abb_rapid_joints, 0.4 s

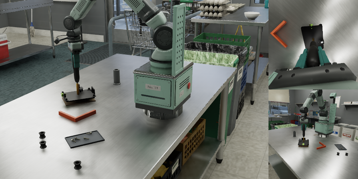R joints -15 37 -7 103 6 40 134, 481 56 204, 0 0 -100, 78 -62 0, 35. Camera -629 1469 713, 44 -83 -35, -88 -47 -2
MoveAbsJ [-15.0,37.0,-6.6,102.9,6.3,40.1,133.5], vmax, fine, tool0;
g_MoveTo 34.6;

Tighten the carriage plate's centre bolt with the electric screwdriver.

MoveAbsJ [-15.0,37.6,-6.5,103.0,6.3,39.5,133.3], vmax, fine, tool0;
g_MoveTo 0.0;
